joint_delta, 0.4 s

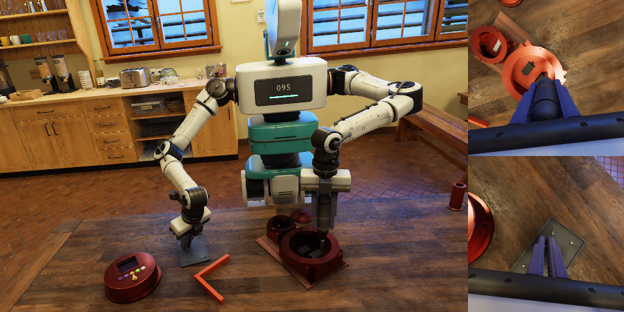R joints 37 42 -49 85 -133 111 163, 391 -384 19, -31 -31 -90, -71 70 0, 7. L joints 89 20 -99 85 90 -79 54, 494 64 150, 1 -2 -100, 19 98 -2, 36. Torso joints 403. Base. Camera 1256 -121 718, -91 -7 -40, -3 99 -10

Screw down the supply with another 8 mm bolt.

R486524532539521488522502 L498501499501497503502464 B500500500
